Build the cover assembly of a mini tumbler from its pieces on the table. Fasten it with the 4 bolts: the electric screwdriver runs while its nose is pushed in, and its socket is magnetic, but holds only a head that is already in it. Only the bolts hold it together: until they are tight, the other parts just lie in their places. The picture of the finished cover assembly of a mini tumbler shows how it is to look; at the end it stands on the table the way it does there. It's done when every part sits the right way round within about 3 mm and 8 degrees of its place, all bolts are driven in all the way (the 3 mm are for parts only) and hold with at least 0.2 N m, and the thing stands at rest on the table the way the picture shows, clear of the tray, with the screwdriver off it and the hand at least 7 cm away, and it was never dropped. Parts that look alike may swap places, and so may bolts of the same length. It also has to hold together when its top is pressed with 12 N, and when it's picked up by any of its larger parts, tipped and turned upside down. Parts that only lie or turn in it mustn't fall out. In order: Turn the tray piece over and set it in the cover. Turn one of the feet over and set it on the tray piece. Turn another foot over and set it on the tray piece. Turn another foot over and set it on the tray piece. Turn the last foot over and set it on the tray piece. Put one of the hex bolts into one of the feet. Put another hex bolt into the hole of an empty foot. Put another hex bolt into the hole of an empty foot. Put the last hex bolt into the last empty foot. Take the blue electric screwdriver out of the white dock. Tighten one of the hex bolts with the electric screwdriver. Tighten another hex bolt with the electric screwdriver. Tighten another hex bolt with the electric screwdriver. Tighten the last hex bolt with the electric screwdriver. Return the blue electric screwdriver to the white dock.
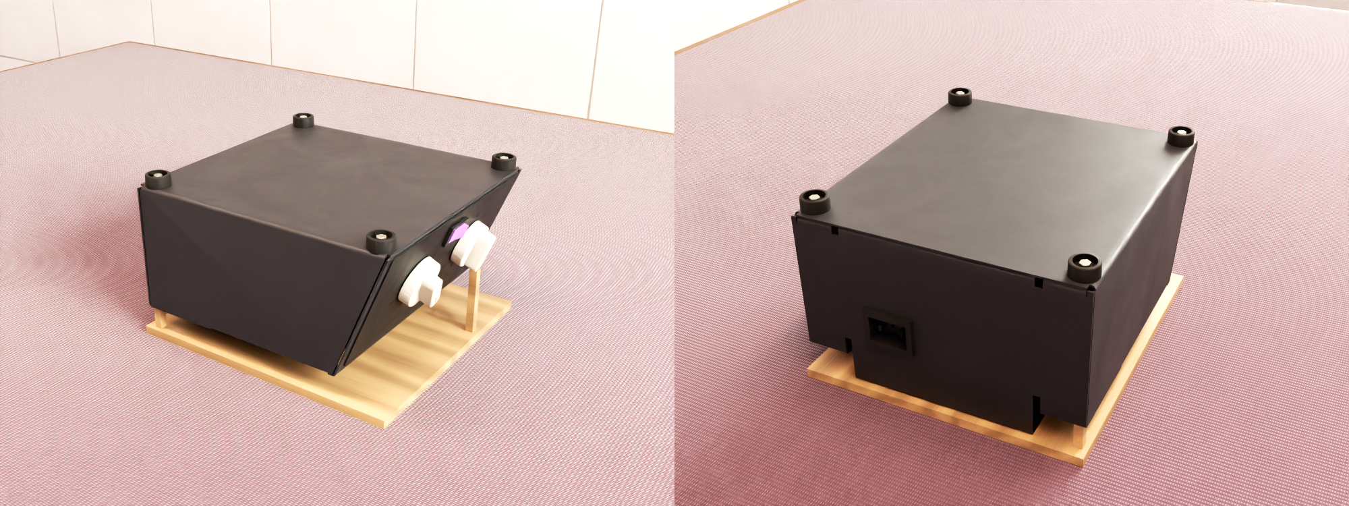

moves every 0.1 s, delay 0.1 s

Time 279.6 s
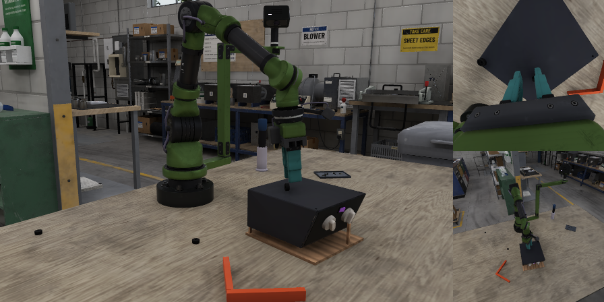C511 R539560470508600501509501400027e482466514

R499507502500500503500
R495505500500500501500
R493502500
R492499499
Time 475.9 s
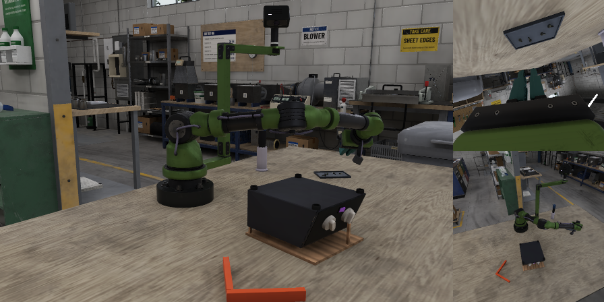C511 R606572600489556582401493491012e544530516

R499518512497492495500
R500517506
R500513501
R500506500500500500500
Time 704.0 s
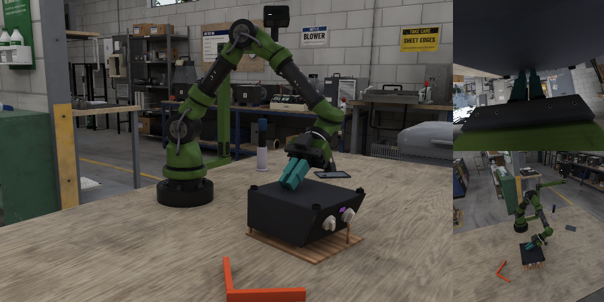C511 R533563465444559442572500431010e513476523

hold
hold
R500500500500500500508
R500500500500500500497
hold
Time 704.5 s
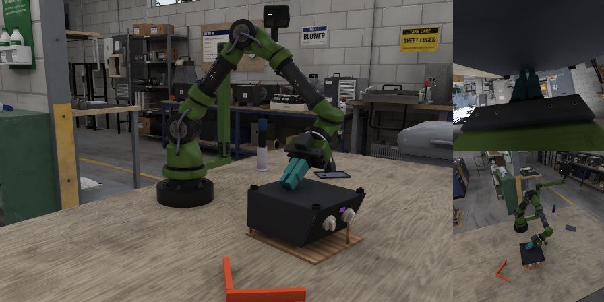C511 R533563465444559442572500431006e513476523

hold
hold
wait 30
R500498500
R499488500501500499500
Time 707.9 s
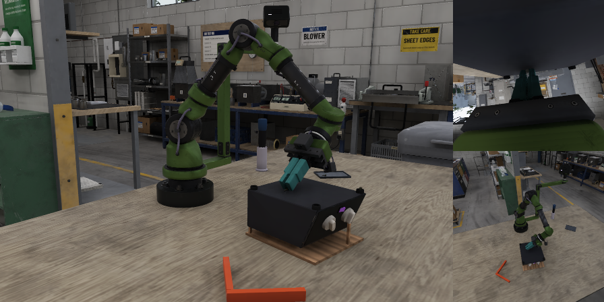C511 R533563465444559442572500431006e513476523

R498480499502500498500
R495483499506500494500
R492490498511500490500
R490493498513500487500
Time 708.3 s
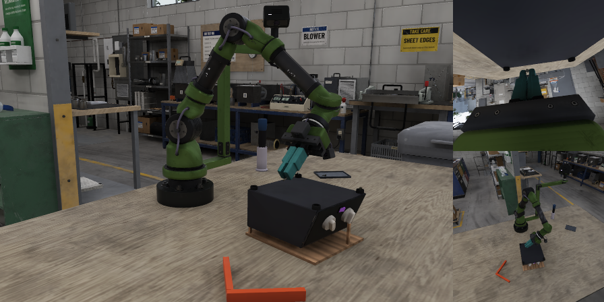C511 R532556464448567446572500431006e507472524

R490494499514500487500
R490495499514500487500
R490495499514500487500
R490496499514500487500
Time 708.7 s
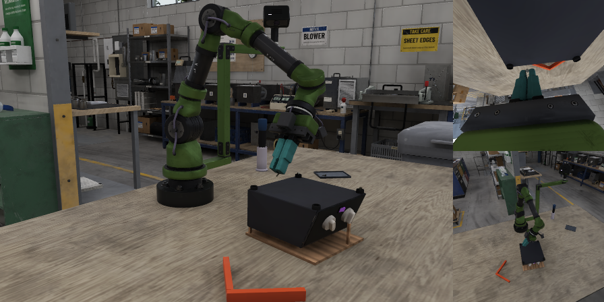C511 R527554464463585462572500431006e494467524

R490497499513500487500
R490499500513500487500
R490500501514500487500
R490501501514501487500
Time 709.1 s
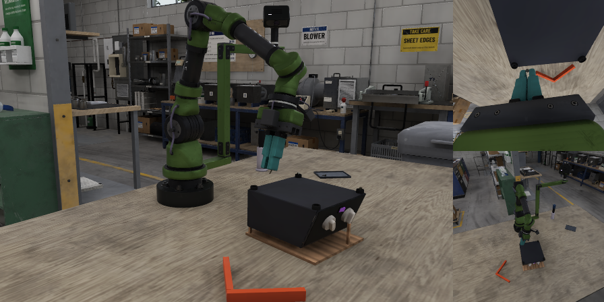C511 R523553464481596481573500431006e485464525

R491503501514500487500
R491505501514500487500
R491506501514500487500
R491506501514500487500
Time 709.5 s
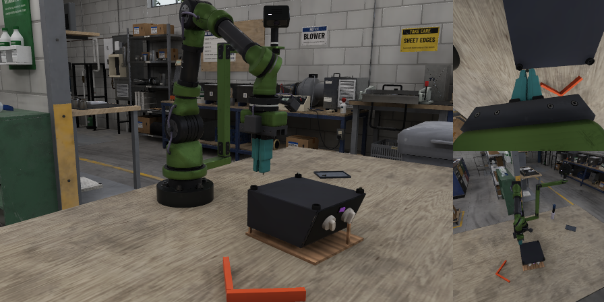C511 R519554464501600501572500431006e481464523

R490507502513500487500
R490507502513500487500
R491507502513500487500
R492508501511500489500
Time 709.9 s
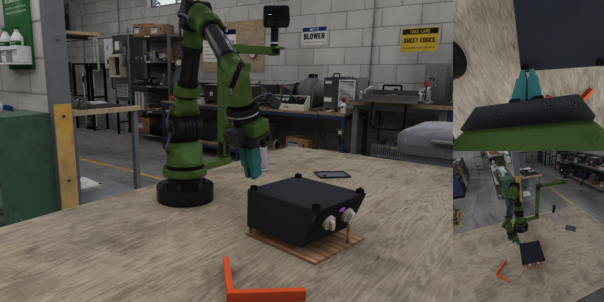C511 R515557465520596521572500431006e480465518

R494509501509500492500
R497506501505500496500
R499502500
hold
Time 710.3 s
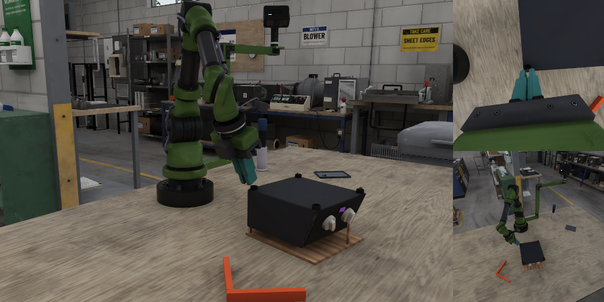C511 R513560465530590531572500431006e481467512

hold
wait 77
R500501500
R502504502
R503507504499500500500
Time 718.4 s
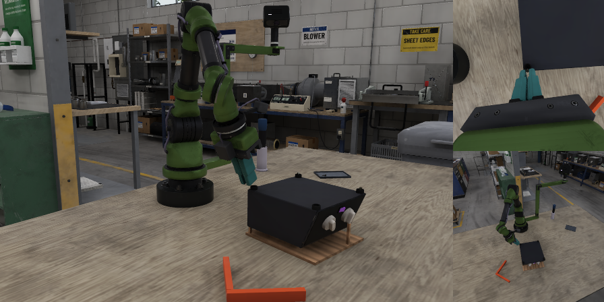C511 R513560465530590531572500431006e481467512

R504507504
R502504502
hold
hold
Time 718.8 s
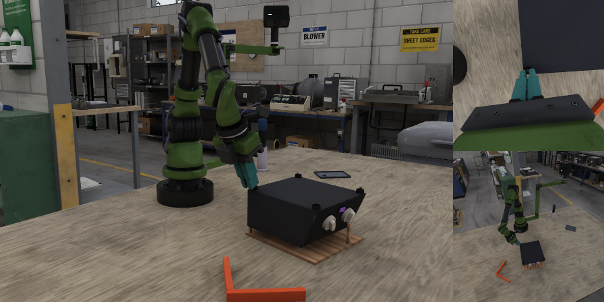C511 R514562467530591530572500431006e481467512

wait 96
R500501500
R500503500501500499500
R500503500
R500502500
R500501500
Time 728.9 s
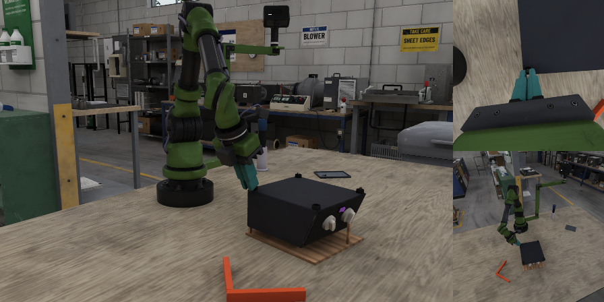C511 R514563467531590531572500431006e482467511

hold
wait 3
R500500500500500500506
hold
hold
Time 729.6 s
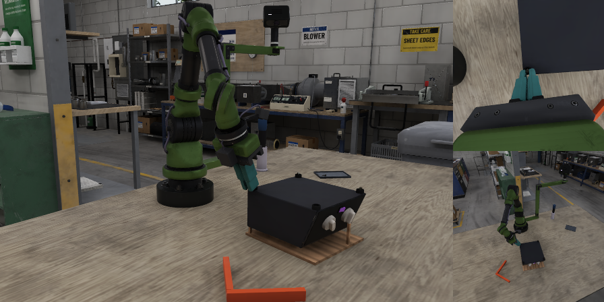C511 R514564467530590531572500431006e482467511

hold
hold
hold
hold
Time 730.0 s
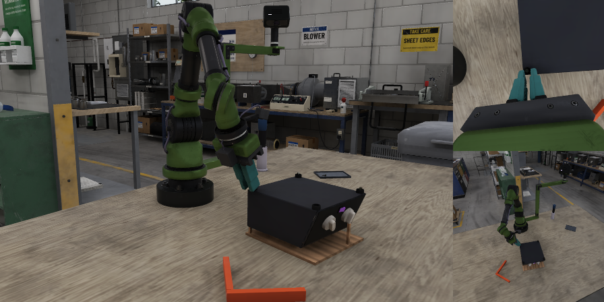C511 R514564467530590531572500431012e482467511

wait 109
R500492500
R501481501500499500500
R504479504499495499500
R507484508499488499500
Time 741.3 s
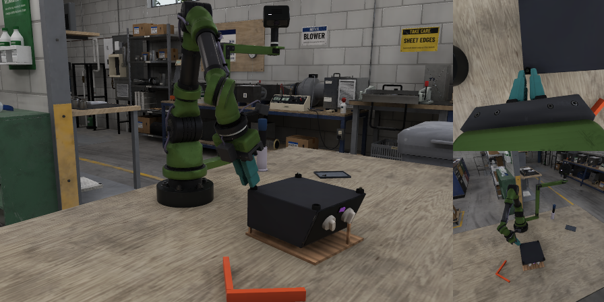C511 R514560467530590531572499431012e481466513

R510489511498484499500
R512492513498482499500
R512493513498481498500
R511493513498481498500
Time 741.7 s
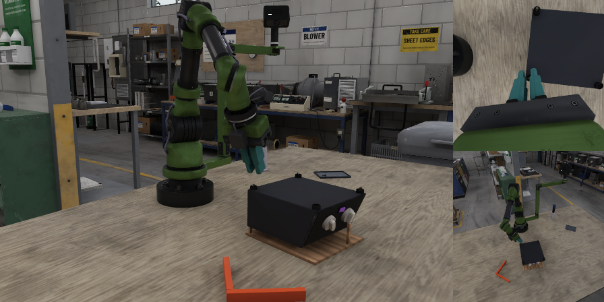C511 R518554471525591534585496448012e480465516

R511494512498481498500
R512494513498481498500
R512494513498481498500
R511493513498482498500
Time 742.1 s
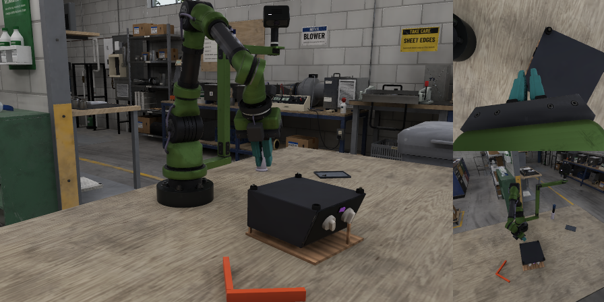C511 R523551477517591537596492475012e481465517

R511494513498482498500
R512494513499482498500
R512494514499481498500
R511495515499481497500
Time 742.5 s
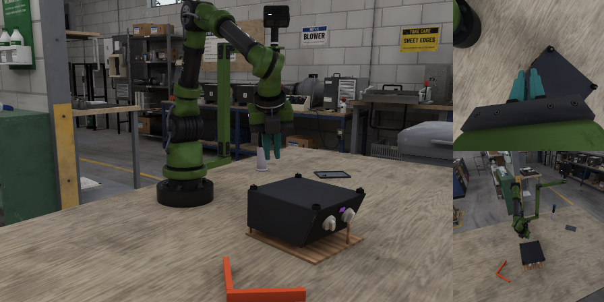C511 R528549482509592539599489502012e482465519

R511495514500482497500
R512495514500482497500
R512495515500481497500
R512495515499481497500
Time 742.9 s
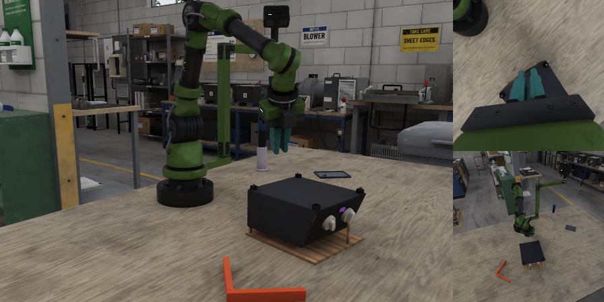C511 R533546488502592539594485529012e484465520

R512496515500482497500
R511496514500482497500
R511496514500481497500
R512497515500481497500
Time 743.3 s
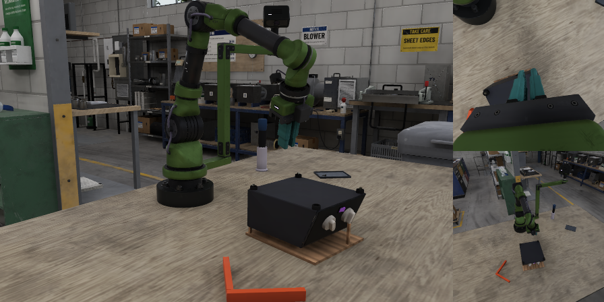C511 R538544495495592538582481555012e485465521

R512498516501481497500
R511498516501482496500
R511498516501482496500
R511498516501482496500
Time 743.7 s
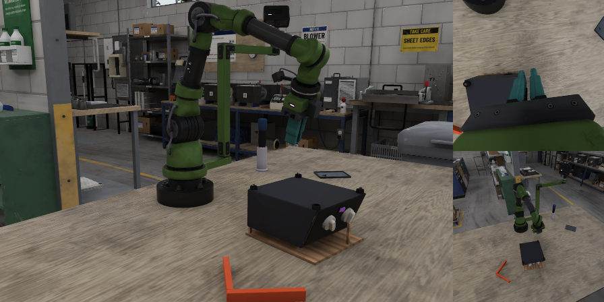C511 R543543502489592537562477575012e487465521

R511498516502482496500
R511498516502481497500
R511499516501481497500
R512499517501482496500
